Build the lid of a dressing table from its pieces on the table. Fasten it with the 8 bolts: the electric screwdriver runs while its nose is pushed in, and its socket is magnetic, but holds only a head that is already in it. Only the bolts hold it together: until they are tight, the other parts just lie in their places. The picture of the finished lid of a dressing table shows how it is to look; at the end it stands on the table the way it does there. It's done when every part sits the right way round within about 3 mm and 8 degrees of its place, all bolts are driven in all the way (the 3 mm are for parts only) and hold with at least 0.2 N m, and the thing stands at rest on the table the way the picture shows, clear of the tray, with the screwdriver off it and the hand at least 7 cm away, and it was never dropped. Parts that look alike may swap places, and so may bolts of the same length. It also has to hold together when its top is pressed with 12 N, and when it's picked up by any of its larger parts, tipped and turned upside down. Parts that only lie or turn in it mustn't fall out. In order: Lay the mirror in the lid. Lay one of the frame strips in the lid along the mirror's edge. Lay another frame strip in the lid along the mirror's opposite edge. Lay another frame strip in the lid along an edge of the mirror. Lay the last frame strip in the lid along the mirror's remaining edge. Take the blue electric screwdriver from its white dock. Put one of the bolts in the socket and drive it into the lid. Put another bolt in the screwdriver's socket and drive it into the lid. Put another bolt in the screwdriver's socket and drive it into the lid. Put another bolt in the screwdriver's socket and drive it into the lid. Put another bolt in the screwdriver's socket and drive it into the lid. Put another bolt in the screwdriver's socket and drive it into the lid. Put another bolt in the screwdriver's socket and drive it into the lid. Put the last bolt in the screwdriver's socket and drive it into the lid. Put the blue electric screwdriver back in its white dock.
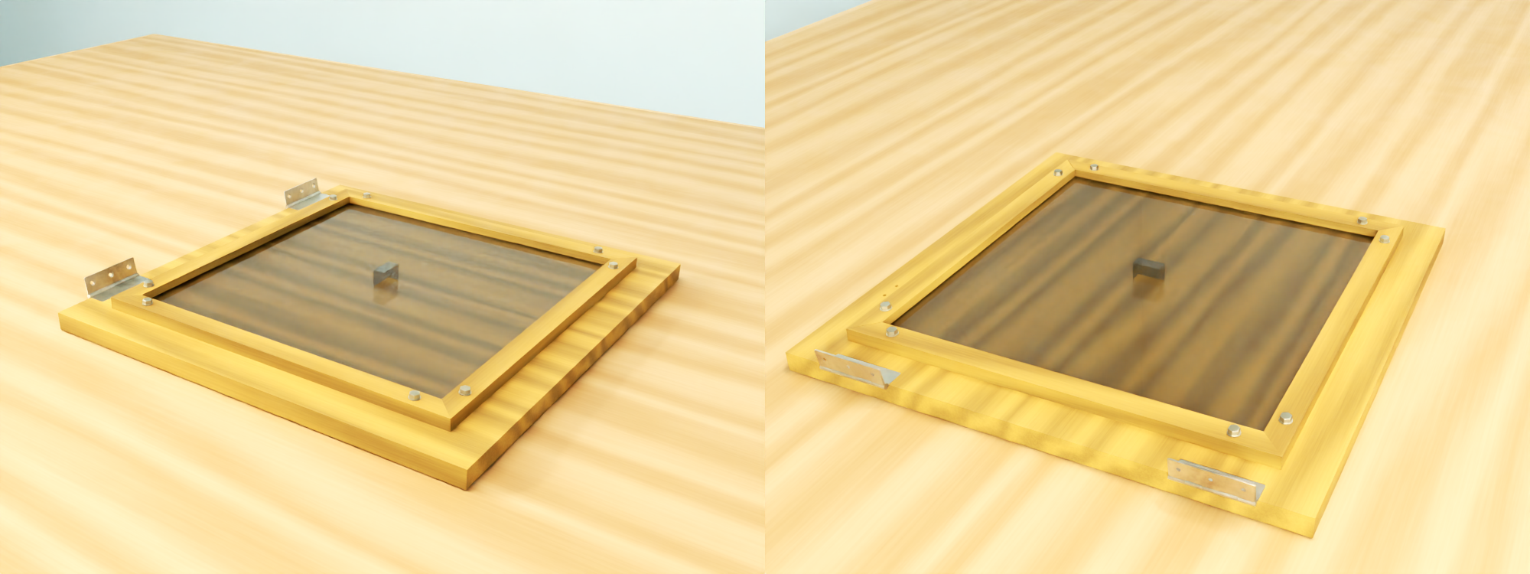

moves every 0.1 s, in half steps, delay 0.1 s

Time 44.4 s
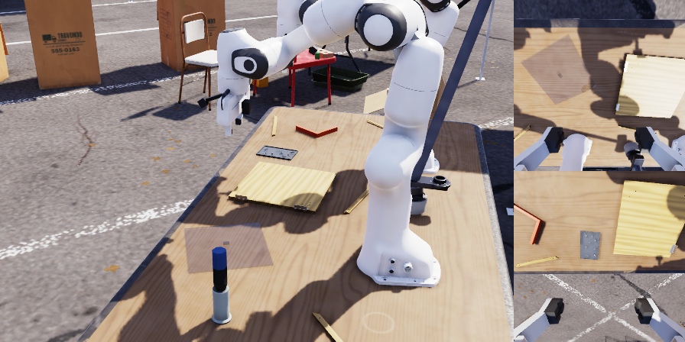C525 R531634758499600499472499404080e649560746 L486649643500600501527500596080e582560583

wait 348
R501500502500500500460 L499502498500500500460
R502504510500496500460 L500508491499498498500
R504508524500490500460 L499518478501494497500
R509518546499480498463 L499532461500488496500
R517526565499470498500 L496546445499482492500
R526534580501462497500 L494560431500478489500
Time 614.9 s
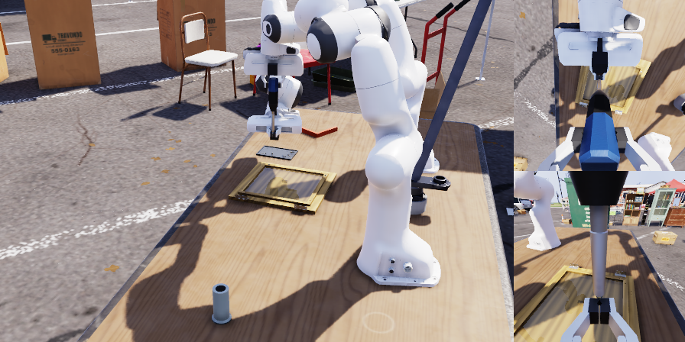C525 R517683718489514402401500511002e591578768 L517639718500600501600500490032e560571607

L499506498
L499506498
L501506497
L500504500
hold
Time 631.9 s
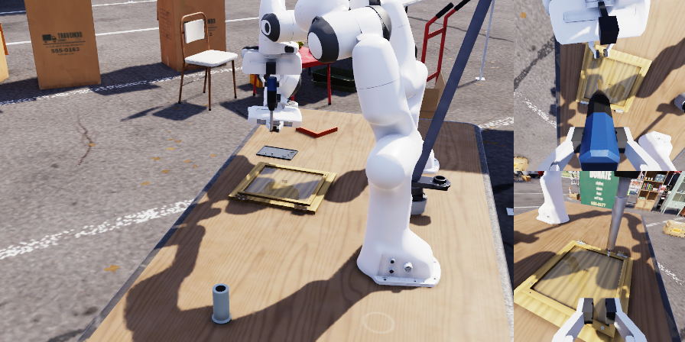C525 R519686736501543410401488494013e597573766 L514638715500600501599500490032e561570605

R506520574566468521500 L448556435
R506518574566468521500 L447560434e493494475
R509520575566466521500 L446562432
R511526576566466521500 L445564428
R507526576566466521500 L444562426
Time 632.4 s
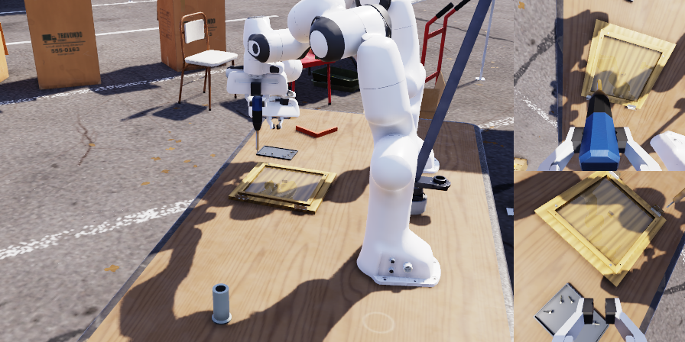C525 R521691756509585449411484457013e604568760 L500654698500600501599500490032e560568599

R503526568562464523500 L446560430
R501524558553454523500 L458556444
R501522543543444518500 L475550463
R499518527529436516500 L490540482
R498516512516430511500 L499530494
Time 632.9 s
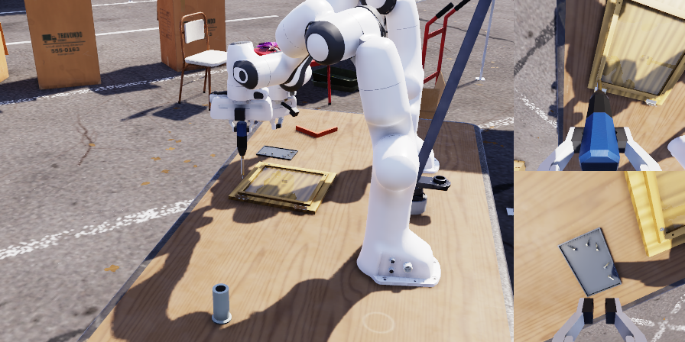C525 R522697771502600495439497421013e605567758 L490669684500600501600500490032e555570596

R496516502507426506500 L502522499
R496514495503426503500 L502518499
R496512491500428500500 L502514499
R497510493500428500500 L500510500
R493512494500428500500
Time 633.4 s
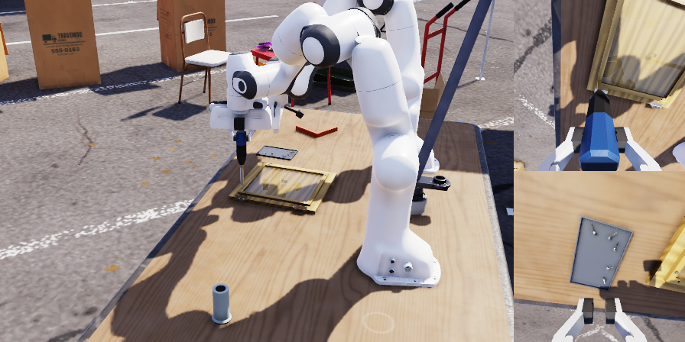C525 R521701771499600500502500400013e603569760 L490675683500600501600500490032e553571597

R494512496500428500500
R494512496500430500500 L501496502
R494510496501430502500
R494512492500428500500
R495512493500428500500
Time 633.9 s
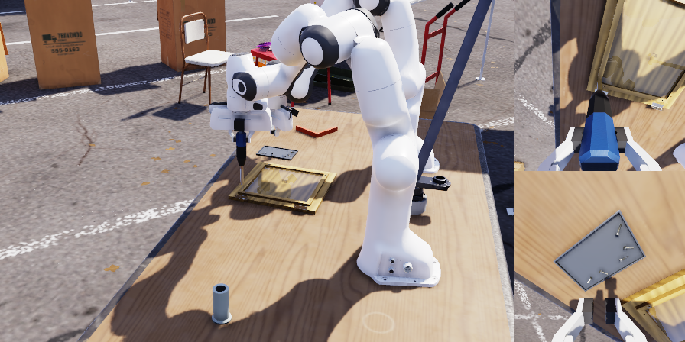C525 R519704770499600500564501423013e600571763 L490675683500600501600500490032e553571597

R494512492500428500500
R497514493498428501500
R497512493498430501500
R496512495500436500500
R496518495500448500500
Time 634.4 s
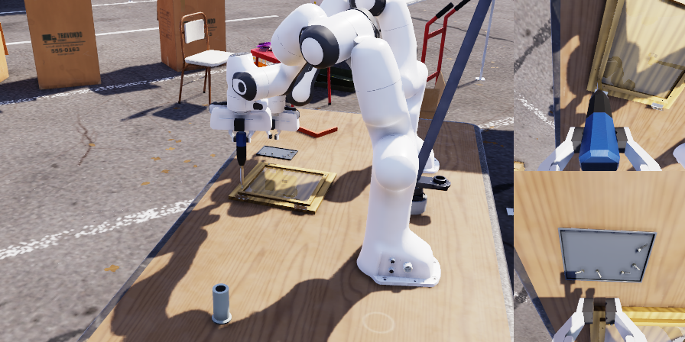C525 R518707768499600500598501479013e598573766 L490675683500600501600500490032e553571597

R497524499500464500500
R498526501500482500500
R499524498
hold
hold
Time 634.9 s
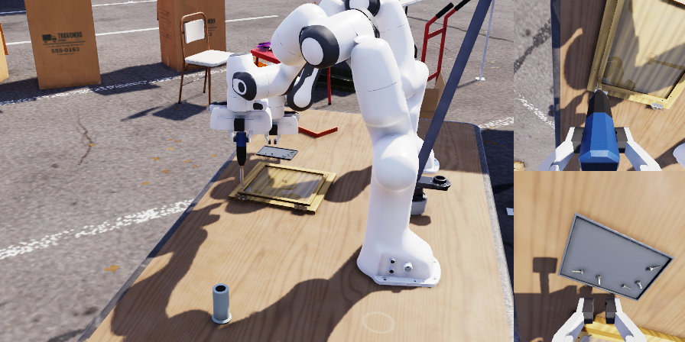C525 R518713767500600500600500502013e594576769 L490675683500600501600500490032e553571597

hold
R501500502
hold
hold
hold
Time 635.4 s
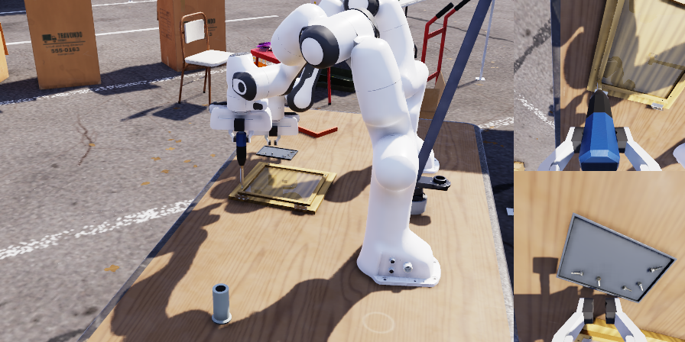C525 R518713768499600500600501502013e594576769 L490675683500600501600500490032e553571597

hold
hold
hold
hold
hold
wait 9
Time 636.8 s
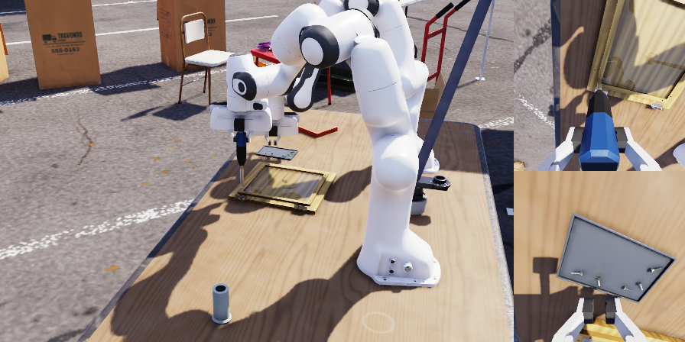C525 R518713768499600500600501502013e594576769 L490675683500600501600500490032e553571597

hold
hold
hold
hold
hold
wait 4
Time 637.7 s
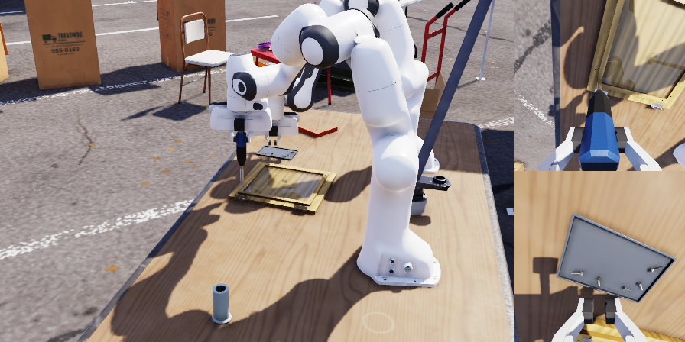C525 R518713768499600500600501502013e594576769 L490675683500600501600500490032e553571597

hold
hold
hold
hold
hold
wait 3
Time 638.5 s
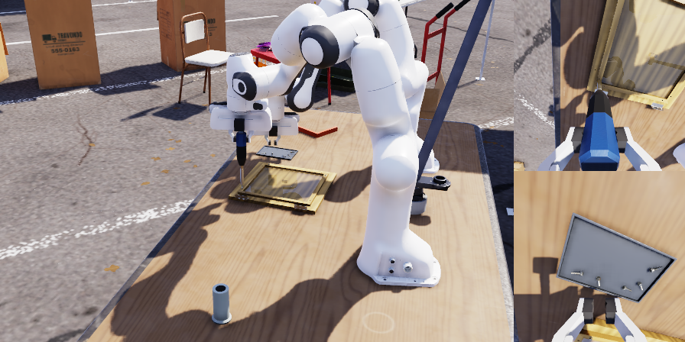C525 R518713768499600500600501502013e594576769 L490675683500600501600500490032e553571597

hold
hold
hold
hold
hold
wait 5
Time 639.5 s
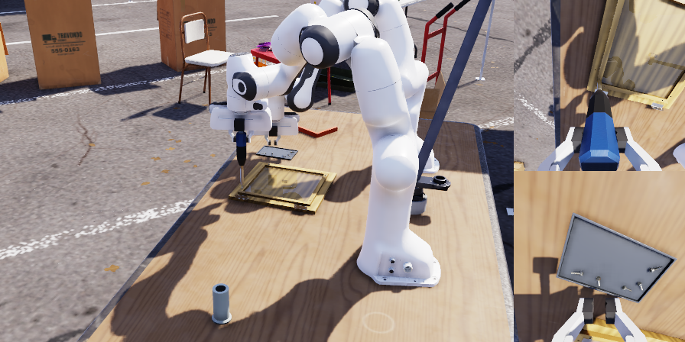C525 R518713768499600500600501502013e594576769 L490675683500600501600500490032e553571597

hold
hold
hold
hold
hold
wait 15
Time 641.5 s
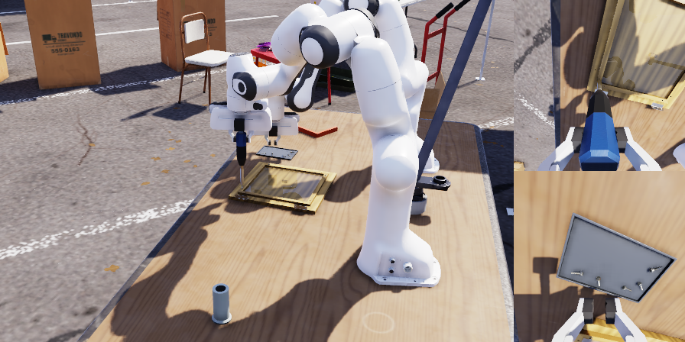C525 R518713768499600500600501502013e594576769 L490675683500600501600500490032e553571597

hold
hold
hold
hold
hold
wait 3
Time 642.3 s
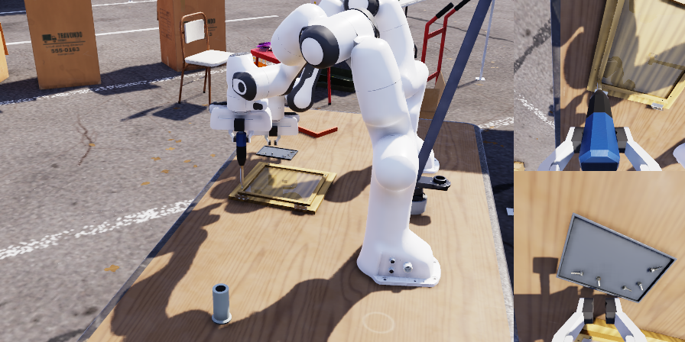C525 R518713768499600500600501502013e594576769 L490675683500600501600500490032e553571597

hold
hold
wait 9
R500506500500498500500
R500516500 L502500499
R499526498500496500500
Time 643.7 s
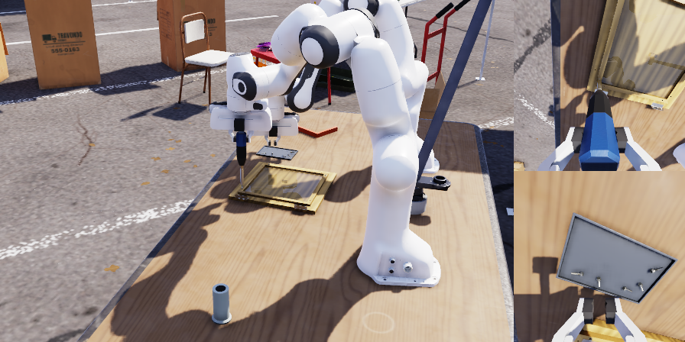C525 R518714768499600500600501502013e593577769 L490675683500600501600500490032e553571597

R499530498500496500500 L500502500
R499528498500496500500
R498524501 L500502500
R498520501500498500500 L500502500
R500516500 L500504500
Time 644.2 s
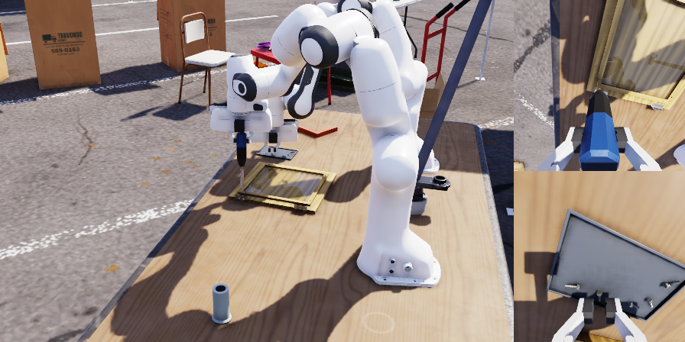C525 R517721767500600500600500505013e588581771 L490676683500600501600500490032e553571597

R501510502 L500504500
R499506503
R500504500
R499504498
hold
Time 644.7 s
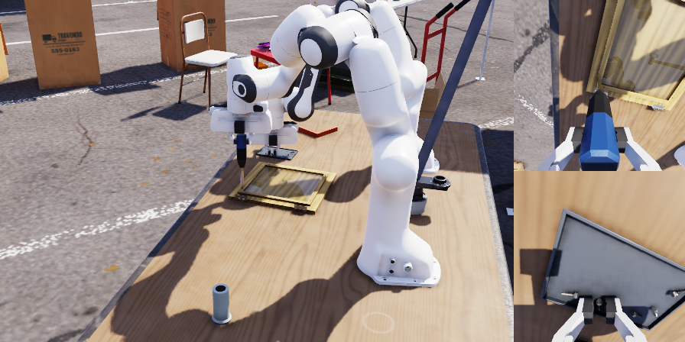C525 R517723768500600500600500506013e587582771 L490677683500600501600500490032e553571597

R500502500
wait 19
R500502500 L500500500
L500504500
R500502500500500500494 L500508500
R500500500 L499510498
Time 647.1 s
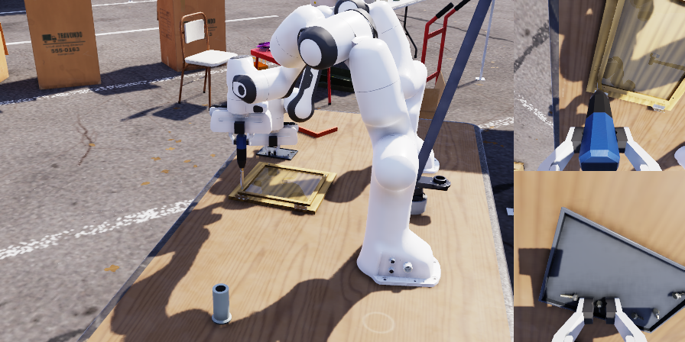C525 R517724768500600500600500506012e586583771 L490678683500600501600500490032e552572597

L499510498
L499512498
R501498502 L499512498
R502496506 L499510498
R504496509
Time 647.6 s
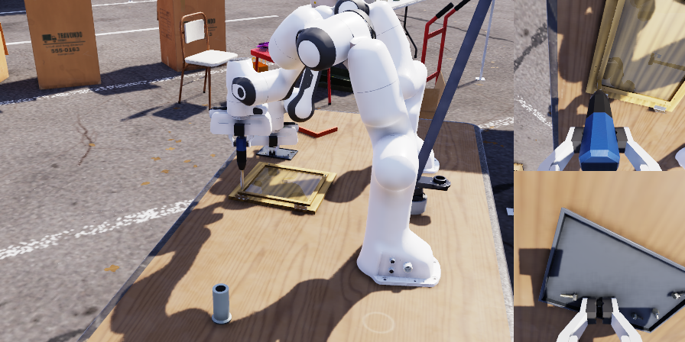C525 R518723768500600500600500506006e587583771 L490679683501600501600499490032e551572598

R505498515 L501510497
R504502514 L502510499
R501504508
hold
R500502500 L501510497
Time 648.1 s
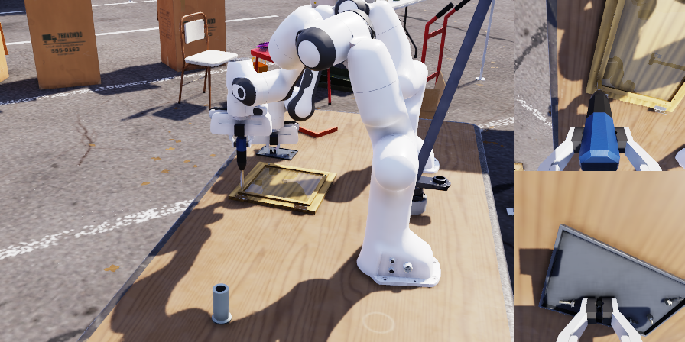C525 R518723770500600500600500506006e587583772 L490679683500600501600500490032e551572598

hold
L502510499
L502510499
hold
hold
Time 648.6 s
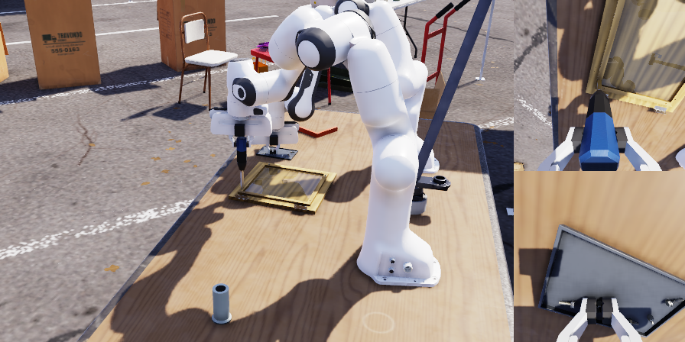C525 R518724770500600500600500506006e587583772 L490680683500600501600500490032e551572598

L502512499
hold
hold
hold
L501512497
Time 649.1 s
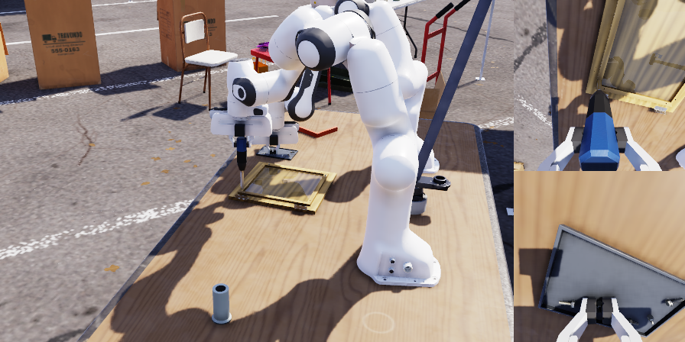C525 R518724770500600500600500506006e587583772 L490680683500600501600500490032e551573598

hold
hold
hold
L501512497
hold
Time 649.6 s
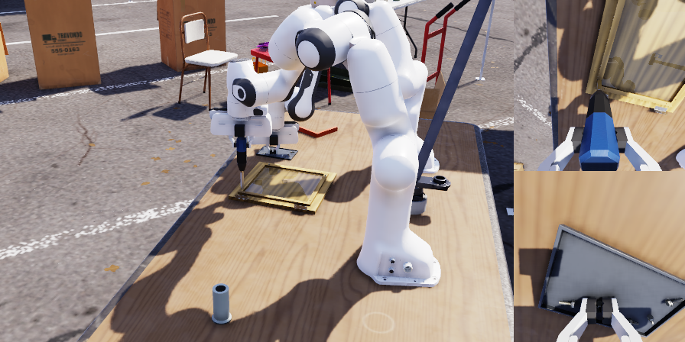C525 R518724770500600500600500506006e587583772 L490680683500600501600500490032e551573598

hold
hold
L501512497
hold
hold
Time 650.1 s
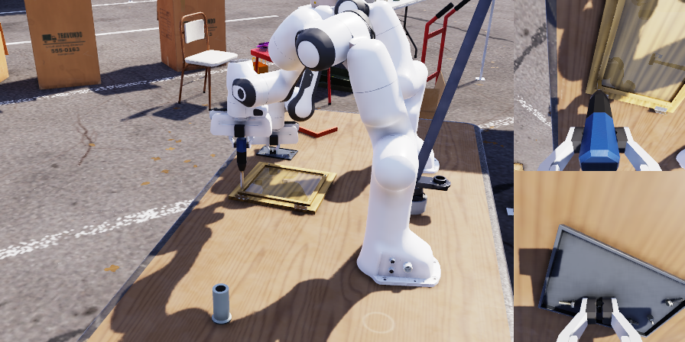C525 R518724770500600500600500506006e587583772 L490680683500600501600500490032e551573598

hold
hold
hold
L500510500
hold
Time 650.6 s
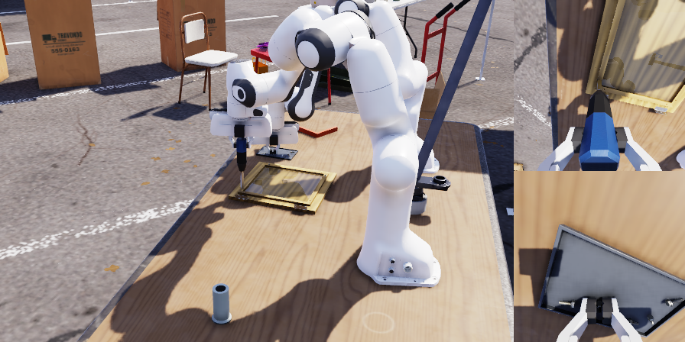C525 R518724770500600500600500506006e587583772 L490680683500600501600500490032e551573598

hold
L499510498
hold
hold
hold
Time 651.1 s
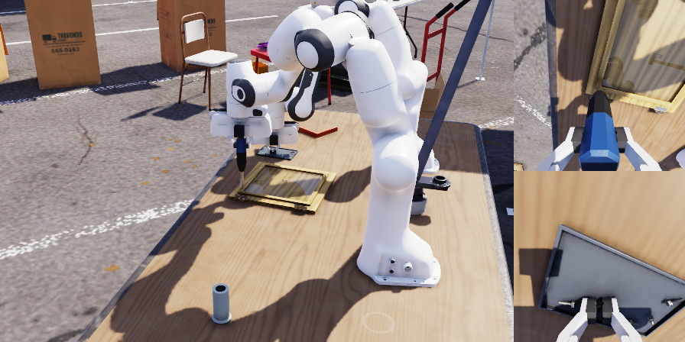C525 R518724770500600500600500506006e587583772 L490681683501600501600499490032e550573598

hold
hold
hold
hold
hold
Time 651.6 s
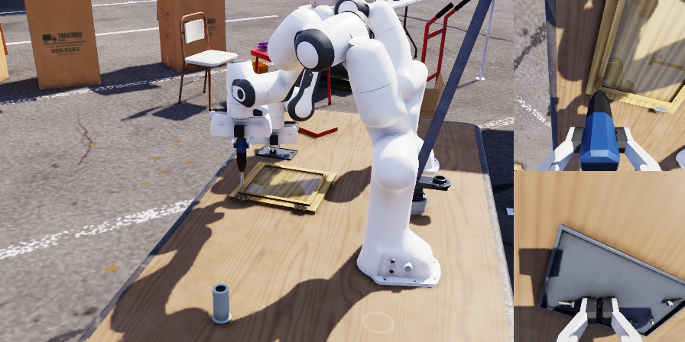C525 R518724770500600500600500506006e587583772 L490681683501600501600499490032e550573598

hold
hold
hold
hold
hold
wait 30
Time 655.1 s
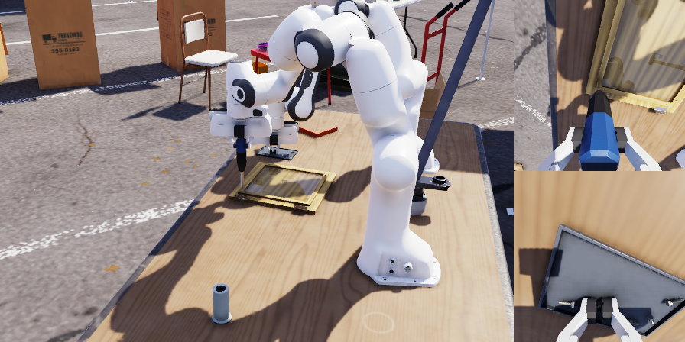C525 R518724770500600500600500506006e587583772 L490681683501600501600499490032e550573598

hold
hold
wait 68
R500500500500500500507
L502502499
L502494499
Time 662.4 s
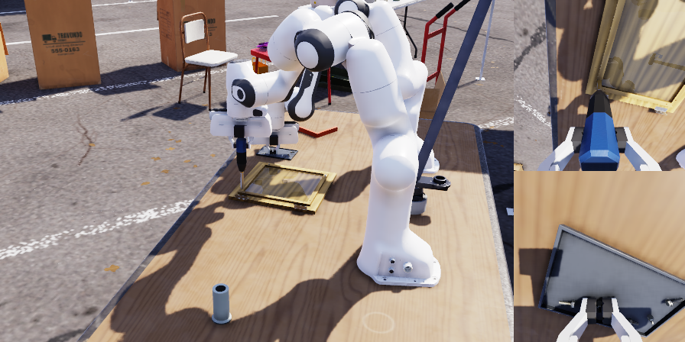C525 R518724770500600500600500506013e587583772 L490680683501600501600500490032e551573598

L505474502
L509454505
R501494502 L516430517
R503486501500500500496 L526422530
R502470495 L538418542
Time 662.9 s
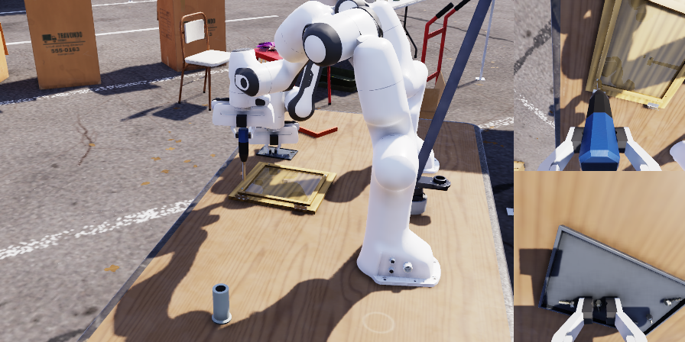C525 R518722771500600500600500506013e588582772 L493668686500600501600500490032e557569597

R503458486 L547418547
R500456485 L549420547
R501468487 L548420551
R502482490 L548420551
L550424550
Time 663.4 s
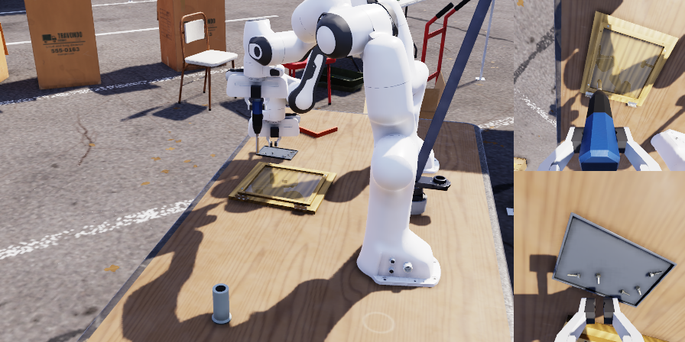C525 R519714767499600500600500506009e594576769 L505647699500600501600500490032e565566599

R500498500 L550428550
L546438550
L535458550
L523480553
L510498548
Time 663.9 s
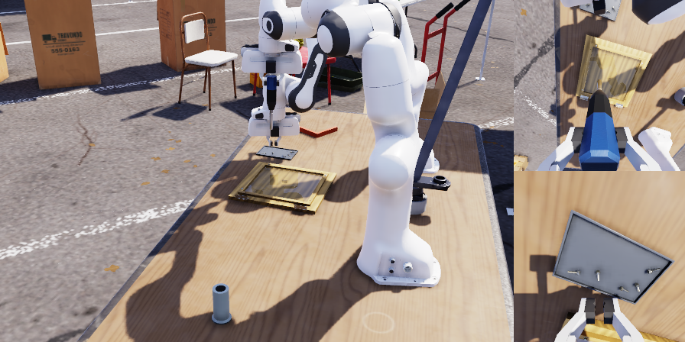C525 R519713767500600500600500506009e594576769 L516634712500600501600500490032e564568603

L503504538
L501502522
hold
L501498502
hold
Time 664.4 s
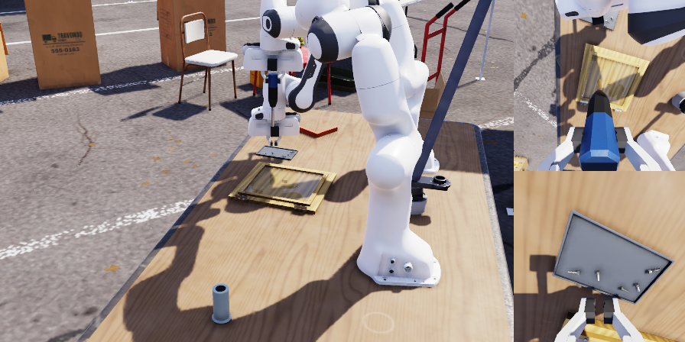C525 R519713767500600500600500506009e594576769 L516635718500600501599500490032e561571606

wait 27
R500508500
R499520498500498500500
R499528498
R497528499500498500500
R496524500
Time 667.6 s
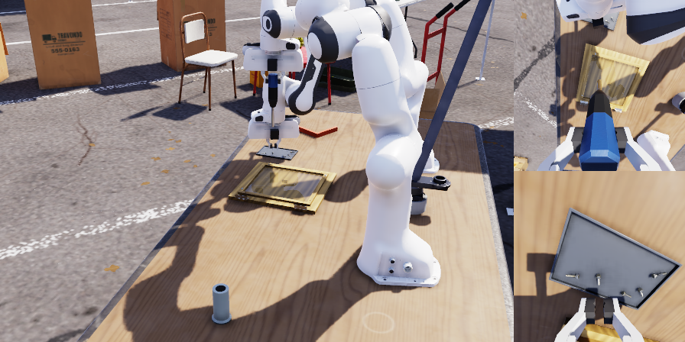C525 R519717767500600500600500506009e591579770 L516635718500600501600500490032e561571606

R498522501
R499516503501498502500
R500512500
R499508498
R499506498
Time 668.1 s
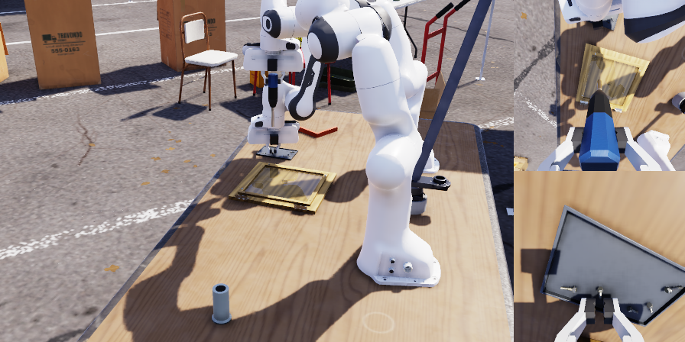C525 R518722767499600500600501508009e588582771 L516635718500600501600500490032e561571606

R502506499
hold
R503504501
hold
R501504502
